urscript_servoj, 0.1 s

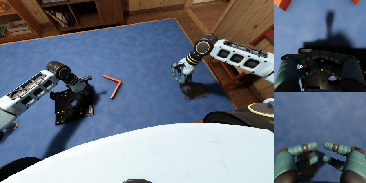R joints 36 79 -50 117 87 -76 28, 386 -304 865, -2 21 -98, 99 10 0, 9, tips 19 -13 109, 19 13 109, -19 13 109, -19 -13 109. L joints 46 50 -64 97 67 -78 46, 462 221 783, 1 -12 -99, -100 -8 0, 0, tips 19 5 108, 19 -6 108, -19 -11 109, -19 12 109. Torso joints 689. Base. Camera 114 -14 1368, 43 -10 -90, -22 -97 0
servoj([0.6327, 1.3853, -0.8786, 2.0460, 1.5134, -1.3258, 0.4808]) # right
rq_move(234) # right
set_thumb([0.019, -0.013, 0.109]) # right
set_index([0.019, 0.013, 0.109]) # right
set_middle([-0.019, 0.013, 0.109]) # right
set_ring([-0.019, -0.013, 0.109]) # right
servoj([0.7961, 0.8778, -1.1154, 1.6935, 1.1703, -1.3670, 0.7960]) # left
rq_move(255) # left
set_thumb([0.019, 0.005, 0.108]) # left
set_index([0.019, -0.006, 0.108]) # left
set_middle([-0.019, -0.011, 0.109]) # left
set_ring([-0.019, 0.012, 0.109]) # left
set_torso([0.689])
set_base([0.000, 0.000, 0.0000])

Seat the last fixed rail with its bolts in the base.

set_thumb([0.019, -0.012, 0.109]) # right
set_index([0.019, 0.012, 0.109]) # right
servoj([0.7923, 0.8755, -1.1172, 1.6881, 1.1668, -1.3610, 0.7935]) # left
set_thumb([0.019, -0.001, 0.103]) # left
set_index([0.019, 0.004, 0.100]) # left
set_middle([-0.019, 0.001, 0.100]) # left
set_ring([-0.019, 0.000, 0.100]) # left
